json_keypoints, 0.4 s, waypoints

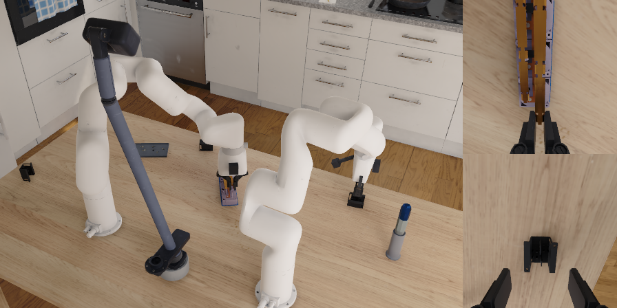R 566 -435 91, 0 0 -100, 98 18 0, 70. L 367 -24 96, 0 0 -100, 54 -84 0, 10. Camera -847 -647 1240, 71 37 -60, 46 -89 0
{"right": {"points": [565.8, -434.7, 211.3, 521.8, -442.9, 91.2, 610.3, -426.8, 91.4]}, "left": {"points": [367.1, -24.8, 215.8, 374.7, -36.9, 95.7, 358.9, -11.9, 95.8]}}

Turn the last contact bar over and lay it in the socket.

{"right": {"points": [565.9, -434.5, 211.3, 521.9, -442.7, 91.2, 610.4, -426.6, 91.4]}, "left": {"points": [367.2, -24.9, 209.9, 372.4, -33.1, 89.9, 361.5, -16.0, 90.0]}}
